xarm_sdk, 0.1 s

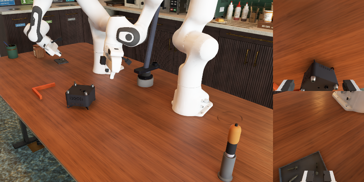R 208 -697 830, -60 38 -70, 53 85 1, 15. L 287 28 915, 16 -7 -99, 38 93 0, 80. Camera 976 979 1368, -61 -66 -43, -74 67 1
right.set_servo_cartesian([208.5, -696.7, 830.1, 179.5, -45.4, 148.6])
right.set_gripper_position(161)
left.set_servo_cartesian([287.5, 27.9, 914.6, -179.9, 9.9, 157.9])
left.set_gripper_position(847)

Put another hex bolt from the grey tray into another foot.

right.set_servo_cartesian([203.9, -699.5, 825.0, 180.4, -45.3, 148.1])
left.set_servo_cartesian([287.5, 27.8, 914.9, -179.9, 9.9, 157.9])
